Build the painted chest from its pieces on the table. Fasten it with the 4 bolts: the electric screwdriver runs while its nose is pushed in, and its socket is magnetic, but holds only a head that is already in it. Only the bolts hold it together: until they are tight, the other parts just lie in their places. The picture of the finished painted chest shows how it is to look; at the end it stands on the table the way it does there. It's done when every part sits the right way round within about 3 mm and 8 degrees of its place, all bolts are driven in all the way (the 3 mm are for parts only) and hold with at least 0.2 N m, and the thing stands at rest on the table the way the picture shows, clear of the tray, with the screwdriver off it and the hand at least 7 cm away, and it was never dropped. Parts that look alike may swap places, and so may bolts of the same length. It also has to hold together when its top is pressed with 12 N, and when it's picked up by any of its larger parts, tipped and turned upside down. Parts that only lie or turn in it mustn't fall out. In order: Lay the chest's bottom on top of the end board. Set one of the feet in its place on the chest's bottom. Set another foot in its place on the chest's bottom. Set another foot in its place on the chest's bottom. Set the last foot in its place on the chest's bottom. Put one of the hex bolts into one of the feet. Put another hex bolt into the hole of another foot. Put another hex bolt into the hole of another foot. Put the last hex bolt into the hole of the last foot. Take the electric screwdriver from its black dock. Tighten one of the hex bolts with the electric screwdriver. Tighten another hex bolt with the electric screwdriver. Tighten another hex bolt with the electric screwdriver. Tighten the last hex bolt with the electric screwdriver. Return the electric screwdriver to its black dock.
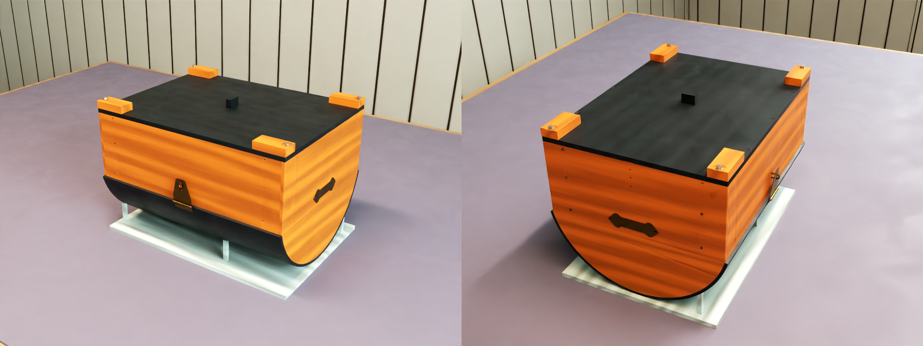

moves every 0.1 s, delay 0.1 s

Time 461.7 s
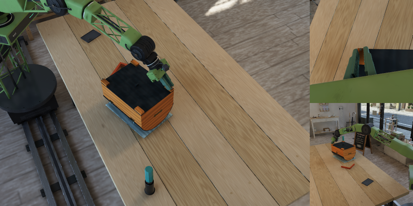C551 R521792509556577467448501415014e390718589

hold
hold
hold
hold
hold
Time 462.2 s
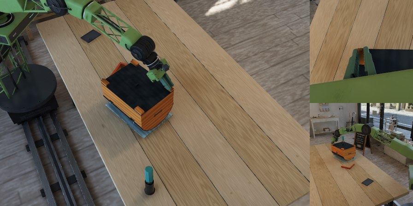C551 R521792509556577467448501415014e390718589

hold
hold
hold
hold
hold
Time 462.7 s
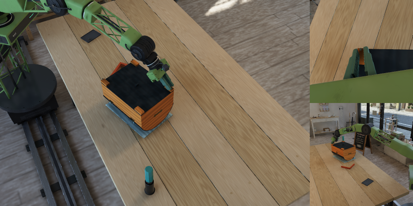C551 R521792509556577467448501415014e390718589

hold
hold
hold
hold
hold
